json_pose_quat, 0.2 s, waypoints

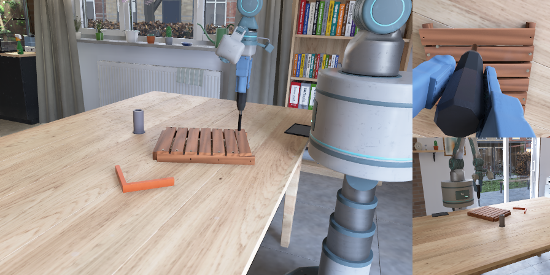R 390 88 211, 4 0 -100, -10 100 -1, 29. Base. Camera 65 1122 405, 37 -87 -32, -92 -40 3
{"arm": {"position": [0.390, 0.088, 0.211], "rotation": [0.018, -0.048, 0.999, -0.003], "gripper": 0.029}, "base": [0.000, 0.000, 0.000]}

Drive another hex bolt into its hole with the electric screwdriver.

{"arm": {"position": [0.368, 0.132, 0.212], "rotation": [0.017, -0.048, 0.999, 0.000], "gripper": 0.000}}
